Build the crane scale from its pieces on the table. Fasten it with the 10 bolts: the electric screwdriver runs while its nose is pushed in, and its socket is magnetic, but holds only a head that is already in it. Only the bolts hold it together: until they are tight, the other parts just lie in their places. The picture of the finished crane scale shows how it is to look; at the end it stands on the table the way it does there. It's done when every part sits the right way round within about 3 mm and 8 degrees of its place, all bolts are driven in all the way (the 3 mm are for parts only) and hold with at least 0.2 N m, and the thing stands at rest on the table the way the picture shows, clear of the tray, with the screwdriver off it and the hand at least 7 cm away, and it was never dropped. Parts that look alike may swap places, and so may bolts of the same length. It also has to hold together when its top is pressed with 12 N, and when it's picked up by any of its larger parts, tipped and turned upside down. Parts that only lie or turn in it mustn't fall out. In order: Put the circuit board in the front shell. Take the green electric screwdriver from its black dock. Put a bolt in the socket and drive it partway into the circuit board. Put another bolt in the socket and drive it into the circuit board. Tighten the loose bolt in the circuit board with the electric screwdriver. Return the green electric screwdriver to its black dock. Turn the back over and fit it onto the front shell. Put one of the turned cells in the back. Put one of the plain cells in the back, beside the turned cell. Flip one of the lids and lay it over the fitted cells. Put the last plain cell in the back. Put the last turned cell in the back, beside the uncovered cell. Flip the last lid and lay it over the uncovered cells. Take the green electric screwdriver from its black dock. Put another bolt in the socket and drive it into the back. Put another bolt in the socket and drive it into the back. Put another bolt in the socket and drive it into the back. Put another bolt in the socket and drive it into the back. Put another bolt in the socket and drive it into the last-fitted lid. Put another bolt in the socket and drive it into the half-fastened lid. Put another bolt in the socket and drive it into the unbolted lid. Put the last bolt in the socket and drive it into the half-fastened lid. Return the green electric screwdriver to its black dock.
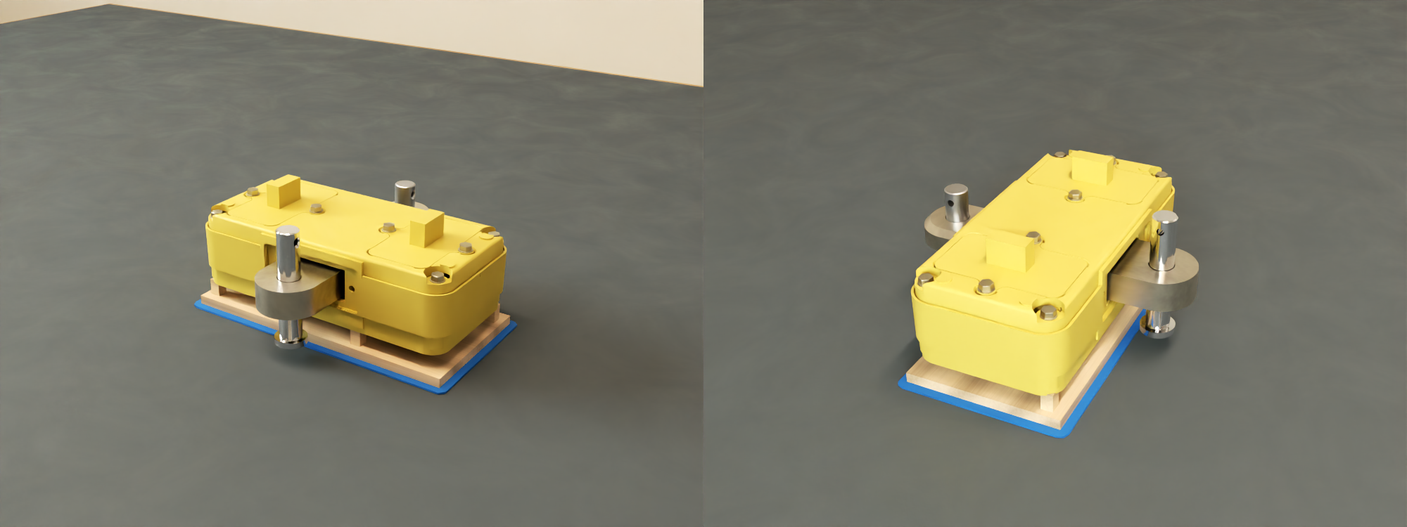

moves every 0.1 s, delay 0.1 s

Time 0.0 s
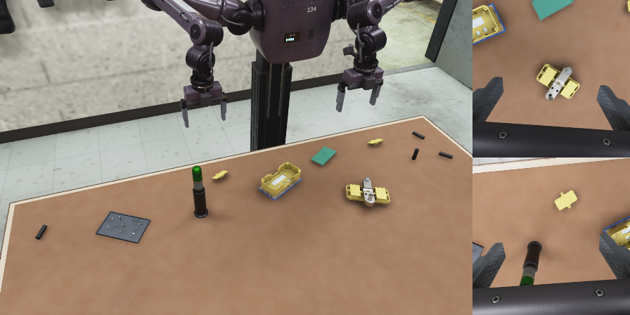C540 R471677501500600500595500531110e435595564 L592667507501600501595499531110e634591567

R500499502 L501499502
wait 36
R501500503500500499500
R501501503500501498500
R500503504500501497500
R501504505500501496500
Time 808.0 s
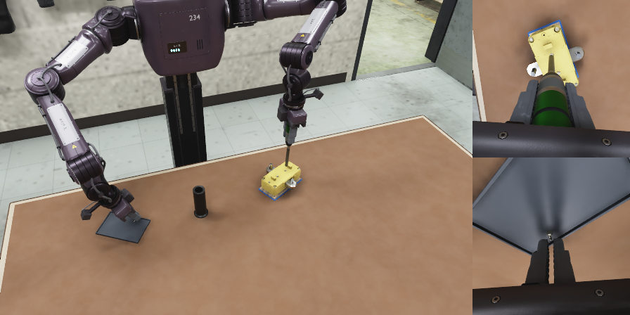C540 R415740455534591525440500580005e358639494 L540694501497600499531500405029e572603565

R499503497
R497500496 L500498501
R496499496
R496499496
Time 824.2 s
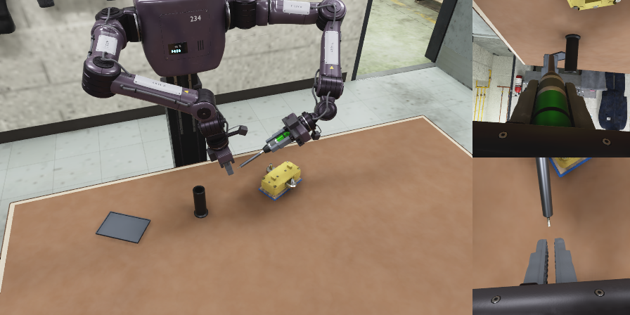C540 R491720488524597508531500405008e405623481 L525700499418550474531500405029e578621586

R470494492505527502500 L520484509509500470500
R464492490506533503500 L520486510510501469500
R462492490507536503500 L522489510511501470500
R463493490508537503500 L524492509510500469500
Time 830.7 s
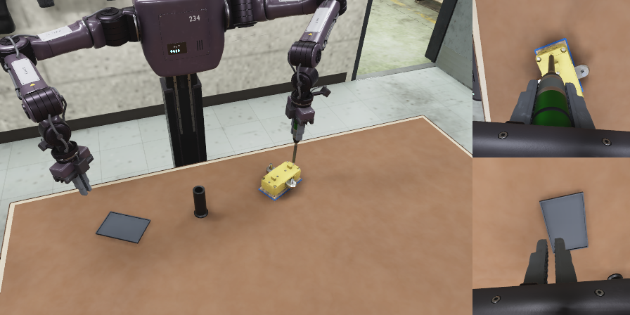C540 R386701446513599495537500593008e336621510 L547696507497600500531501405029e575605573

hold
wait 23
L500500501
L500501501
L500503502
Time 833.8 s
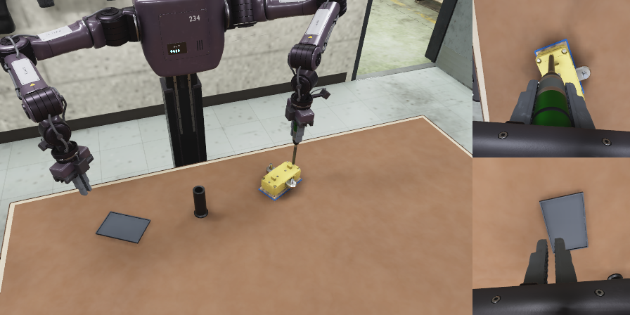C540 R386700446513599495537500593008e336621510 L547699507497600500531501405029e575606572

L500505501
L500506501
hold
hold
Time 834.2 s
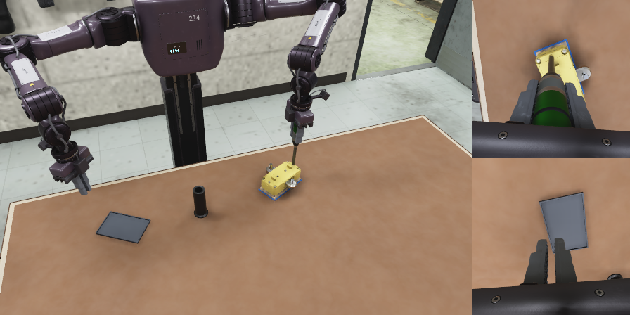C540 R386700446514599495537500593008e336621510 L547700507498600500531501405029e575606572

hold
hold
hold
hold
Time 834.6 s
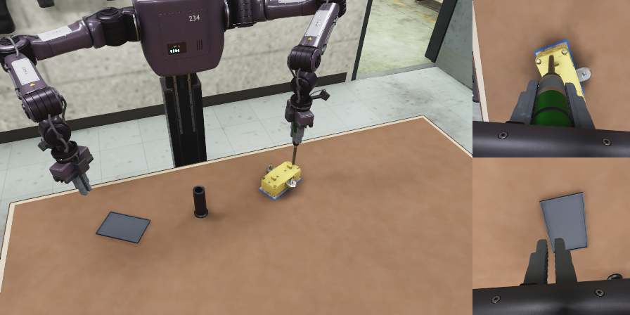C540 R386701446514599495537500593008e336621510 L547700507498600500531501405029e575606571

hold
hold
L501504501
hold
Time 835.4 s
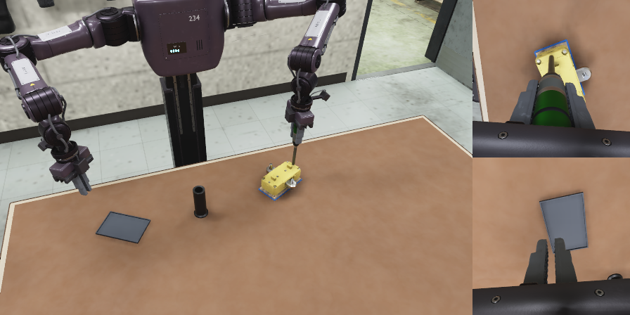C540 R386700446514599495537500593008e336621510 L547700507498600500531501405029e575606571

hold
hold
L501504502
hold
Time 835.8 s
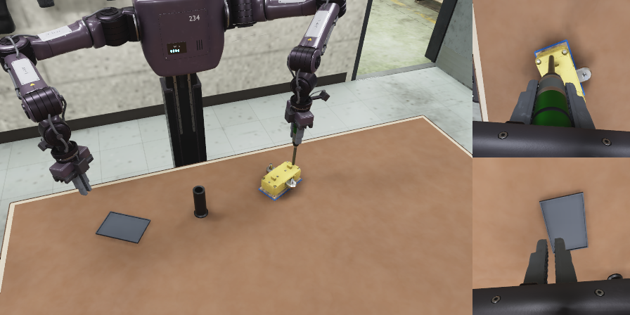C540 R386700446514599495537500593008e336621510 L547700507498600500531501405029e575606571

hold
hold
hold
L500504501
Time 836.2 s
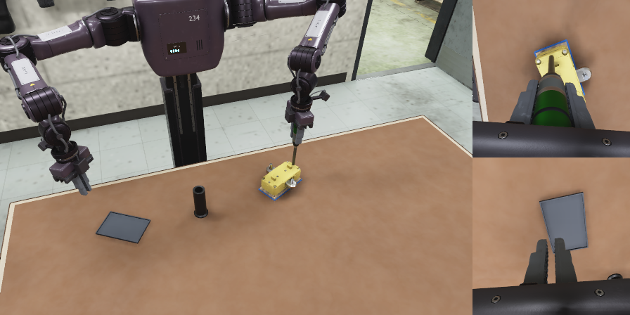C540 R386700446514599495537500593008e336621510 L547700507497600500531501405029e575606572

hold
hold
hold
hold
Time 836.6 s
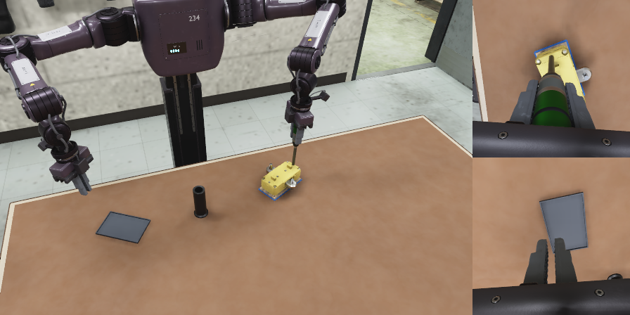C540 R386700446514599495537500593008e336621510 L547700507498600500531501405029e575606571

hold
L500504502
hold
hold
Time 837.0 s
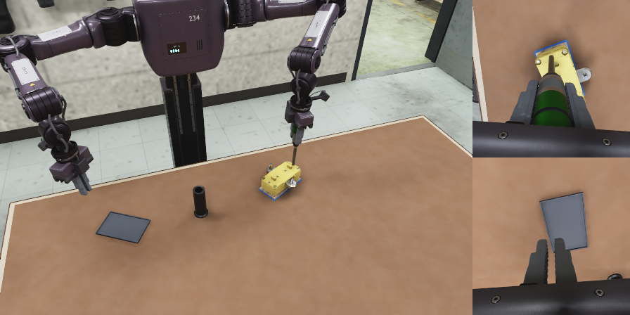C540 R386700446514599495537500593008e336621510 L547700507498600500531501405029e575606571

hold
hold
L500504501
hold
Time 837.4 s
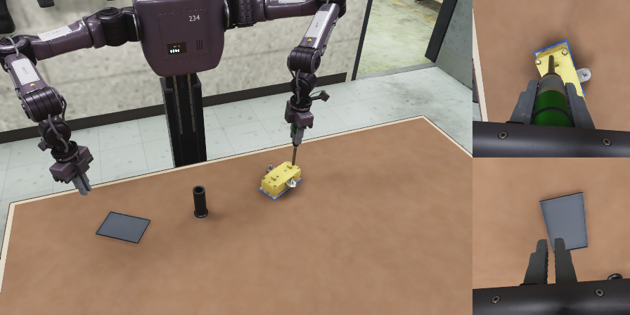C540 R386700446514599495537500593008e336621510 L547701507498600500531501405029e575606571

L500504501
hold
L500504501
hold
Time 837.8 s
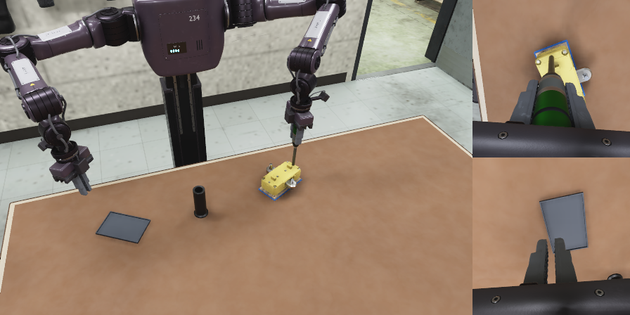C540 R386700446514599495537500593008e336621510 L547701507498600500531501405029e575606571

hold
hold
L500504501
hold
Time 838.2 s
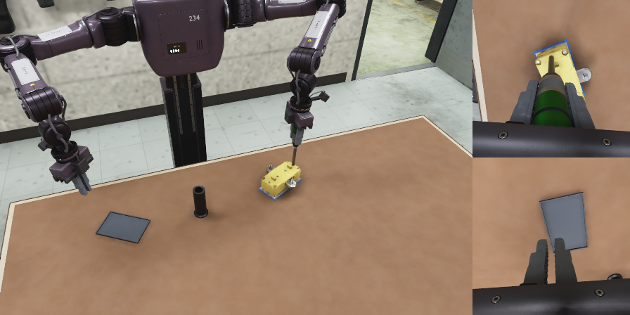C540 R386700446514599495537500593008e336621510 L547701507498600500531501405029e575606571

hold
hold
L501504501
hold
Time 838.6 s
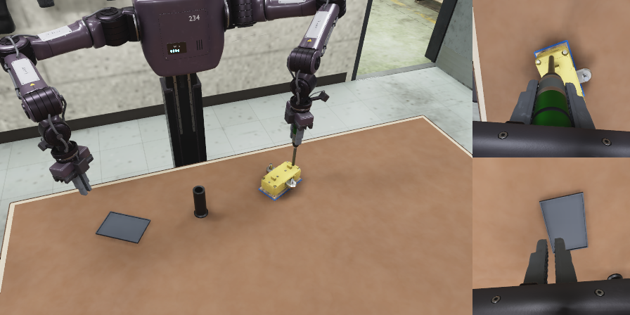C540 R386700446514599495537500593008e336621510 L547701507498600500532501405029e575606571

hold
L500505501
hold
hold
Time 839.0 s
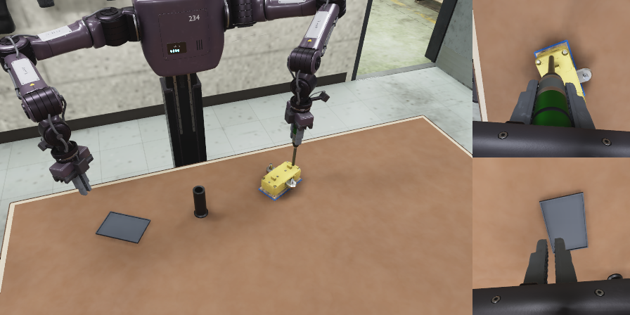C540 R386700446514599495537500593008e336621510 L547701507498600500531501405029e575606571

hold
hold
hold
L500506501
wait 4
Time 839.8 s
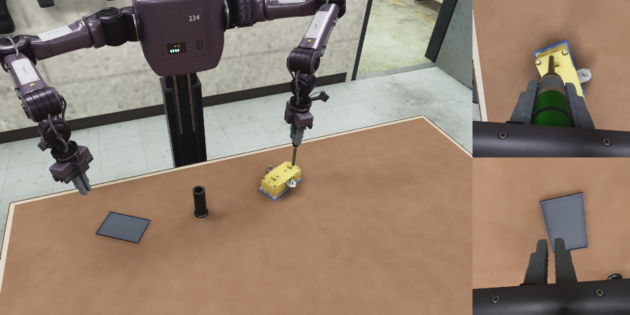C540 R386700446514599495537500593008e336621510 L547701507498600501531501405029e575606571

hold
L500507501
hold
hold
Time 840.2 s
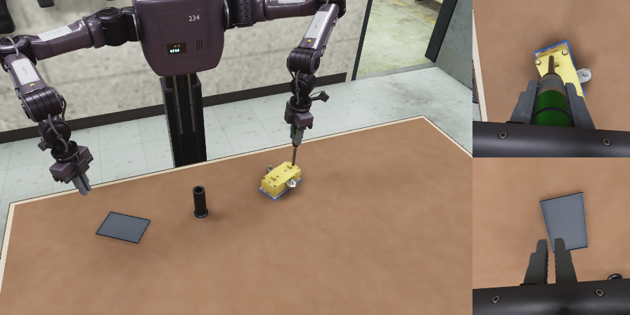C540 R386700446514599495537500593008e336621510 L547701507498600501531501405029e575606570

hold
hold
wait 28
L500505501
L500501501
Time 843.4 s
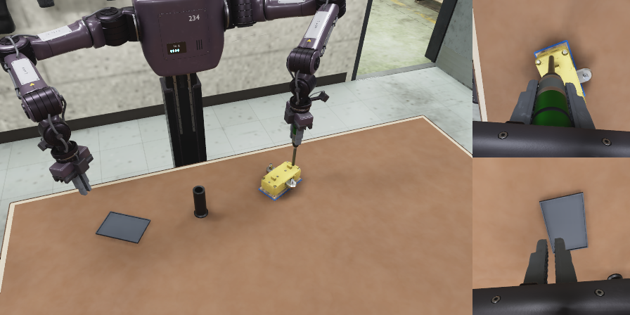C540 R386700446514599495537500593008e336621510 L547701507498600501531501405029e575606570

L499497501
L499493501
L499488501
L500480501
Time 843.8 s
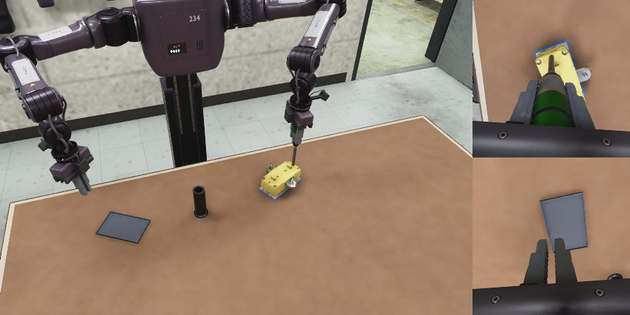C540 R386701446513599495537500593008e336621510 L547700507498600501531501405029e575606571

L500479502
L500483502
L500489501
hold
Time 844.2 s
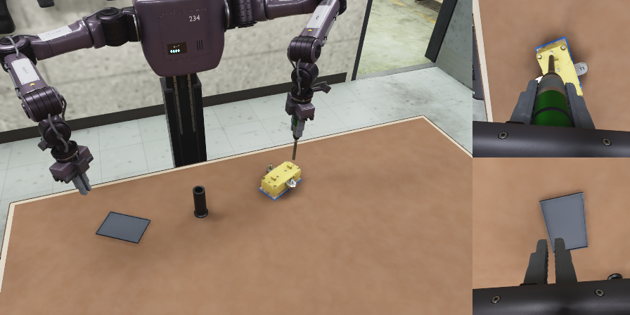C540 R386700446514599495537500593008e336621510 L547692507497600500531501405029e575604574

L500498501
hold
hold
hold
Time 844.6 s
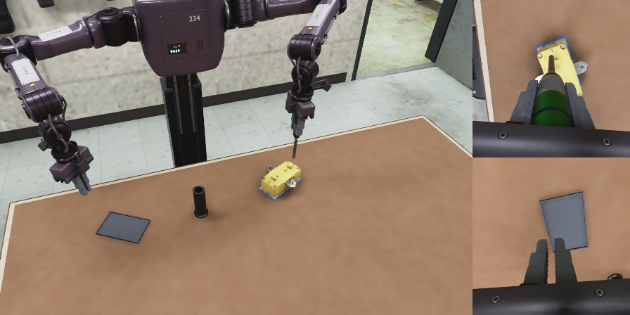C540 R386700446513599495537500593008e336621510 L547691507497600500531501405029e575604574

hold
hold
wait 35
L501494501e499495498
L500487501
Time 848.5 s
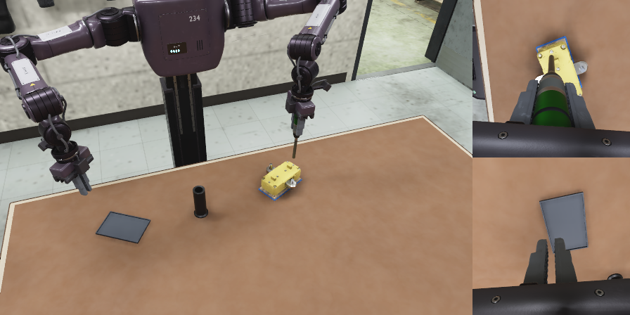C540 R386700446513599495537500593008e336621510 L547691507497600500531501405029e575604574

L493480498e495486495
L485476494e492480488
L473481487
L462490481e483480468
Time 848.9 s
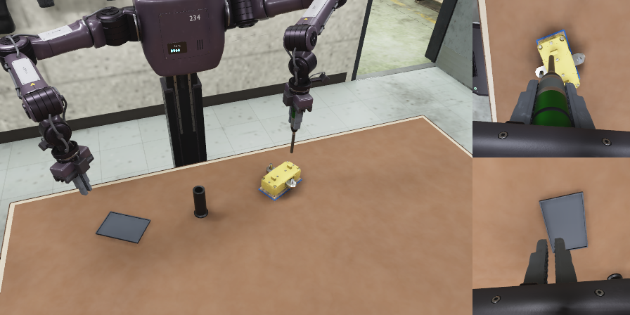C540 R386700446513599495537500593008e336621510 L543682505498600500531500405029e573598572

L458497479e478481463
L457497477
L456498477
L456499478e474495463
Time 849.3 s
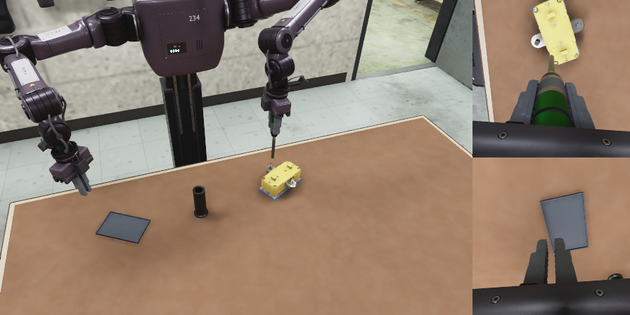C540 R386701446514599495537500593008e336621510 L524681495498600500531501405029e565591557

L456498478
L455497479
L457498478
L459498477499500500500e465500470
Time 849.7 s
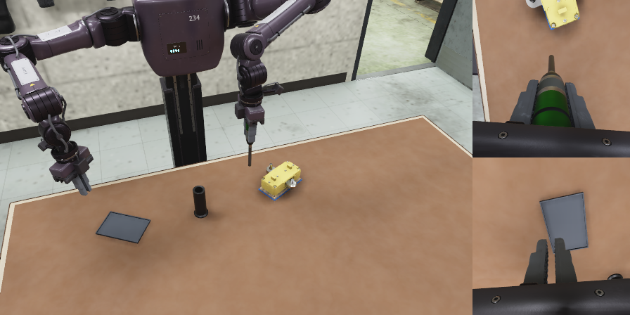C540 R386701446513599495537500593008e336621510 L504681484498600500531501405029e553590541

L459498478
L457498479
L457499479
L456499478e454504478
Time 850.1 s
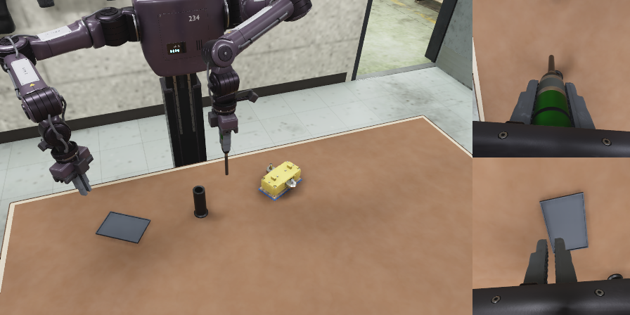C540 R386701446513599495537500593008e336621510 L485681474498600500531500405029e537591529

L459499479
L463498481
L473498487
L484498493
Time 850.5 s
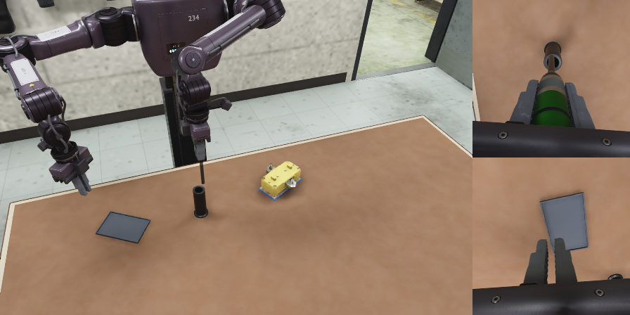C540 R386701446514599495537500593008e336621510 L468681464498600500531500405029e518593521

L494498497
hold
hold
L501499502
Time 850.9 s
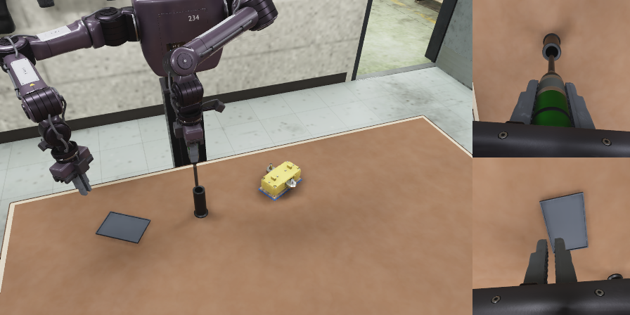C540 R386700446513599495537500593008e336621510 L465681463498600499531500405029e512594520

hold
hold
hold
hold
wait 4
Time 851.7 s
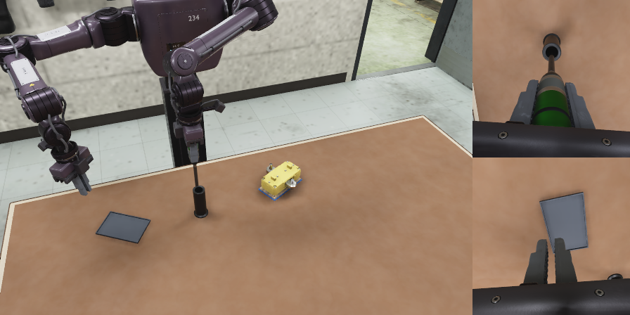C540 R386701446514599495537500593008e336621510 L465681463498600499531500405029e512594520

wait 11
L501502502
L501507501500499500500
L502514501
L501521501
L501526502
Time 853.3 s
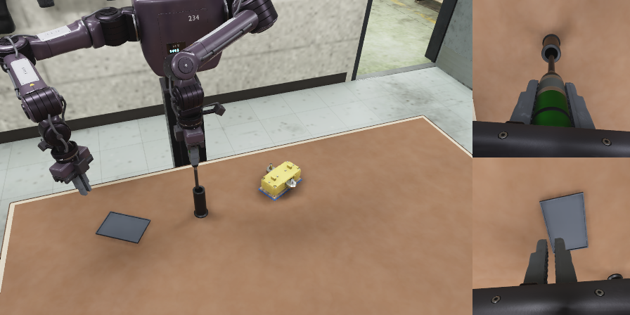C540 R386701446514599495537500593008e336621510 L465685462498600500532500405029e512596519

L501528502e496515496
L501528502
L501528503
L501527503
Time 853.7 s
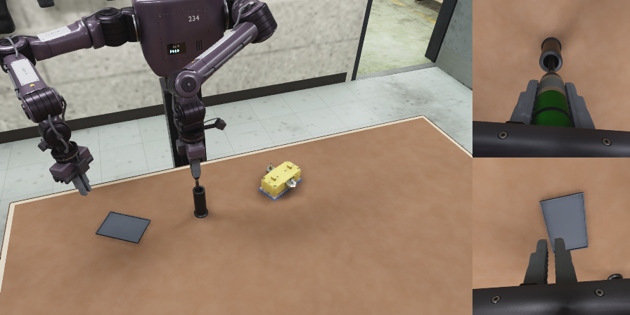C540 R386701446514599495537500593008e336621510 L465697462498600500532500405029e512602517

L501526502
L502521502
L501514502
L501508501
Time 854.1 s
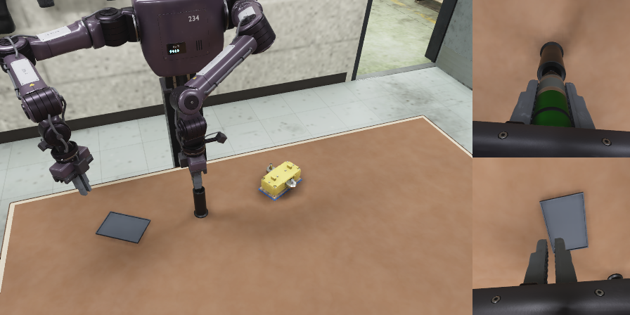C540 R386701446514599495537500593008e336621510 L465709463498600500532500405029e511609516

L500506501
L499504500
L499502500499500501500
hold
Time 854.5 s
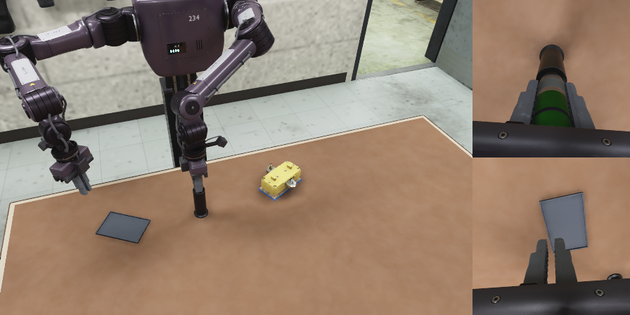C540 R386700447513599495537500593008e336621510 L466712463499600500532500405029e510612516

hold
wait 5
L499502500
L499503499499500501523
hold
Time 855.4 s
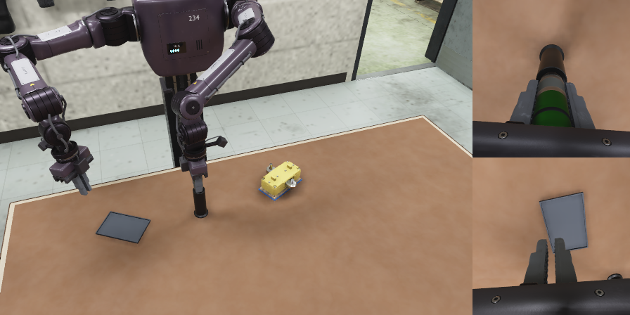C540 R386700446514599495537500593008e336621510 L466712463498600500532500405029e511612516

hold
hold
L500502502
hold
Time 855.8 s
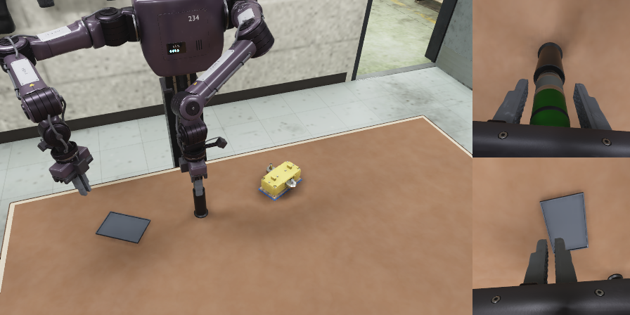C540 R386701446514599495537500593008e336621510 L465712462498600499532500405052e510612515

hold
hold
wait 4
R501499501500500501526 L500500503
L501495503
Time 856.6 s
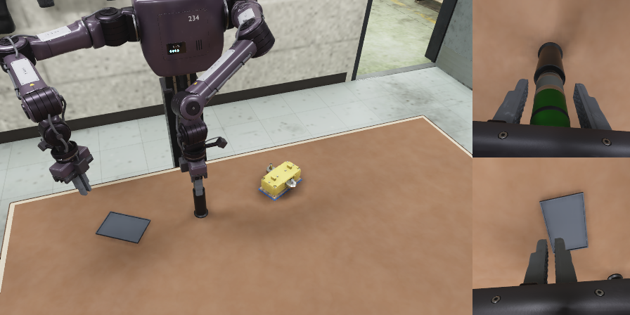C540 R386700446514599495537500593008e336621510 L465712462498600499532500405052e511612516

R501499501500500500540 L501485502
R500499502500500500540 L500474502e498483502
R500499502500500500540 L500467502
R500499502500500500530 L500465502
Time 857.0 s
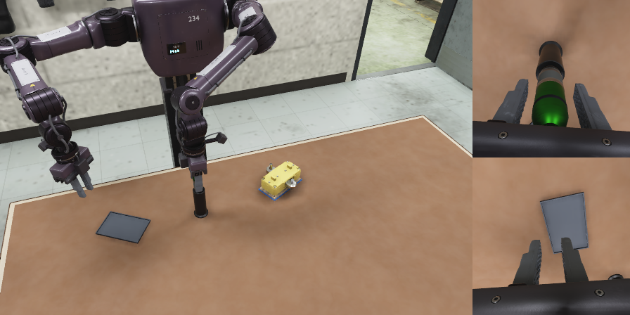C540 R386701446513599495537500593030e336621510 L465706462497600499532500405052e512607516

L501466502
R501499501 L502468502
L502473502
L501480502
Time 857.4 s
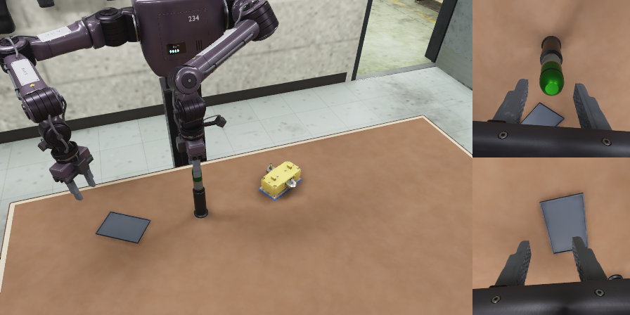C540 R386701446513599495537500593054e336621510 L465692462497600499532500405052e513599518

L500488502
hold
L501499501
hold
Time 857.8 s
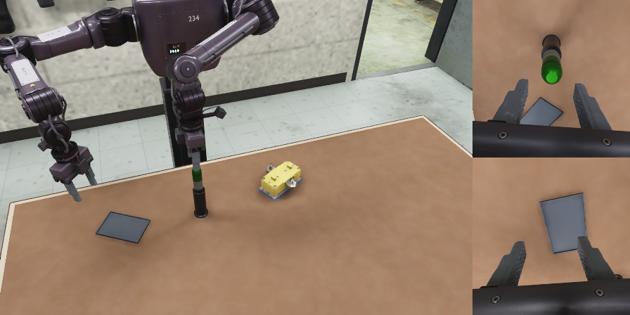C540 R386701446513599495537500593060e336621510 L465686463497600499532500405052e513596519

hold
hold
hold
hold
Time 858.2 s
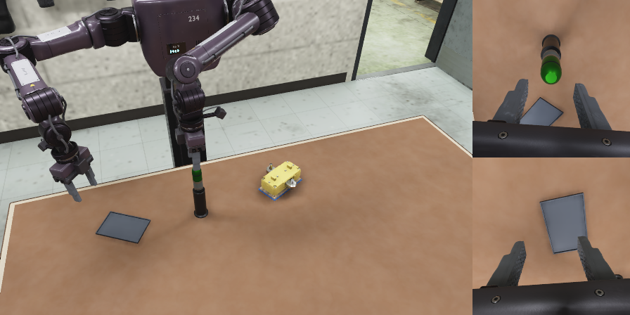C540 R386701446513599495537500593060e336621510 L465686462497600499532500405052e513596519

hold
hold
hold
hold
